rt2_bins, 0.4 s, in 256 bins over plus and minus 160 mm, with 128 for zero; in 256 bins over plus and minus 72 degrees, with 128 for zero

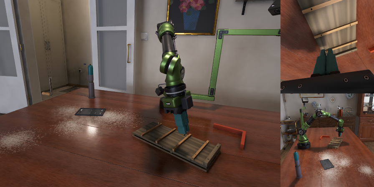R 487 98 102, -1 28 -96, -88 46 14, 6. Camera 1030 119 371, -91 -30 -27, -32 95 3

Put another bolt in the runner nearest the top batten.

0 135 150 106 162 109 128 255
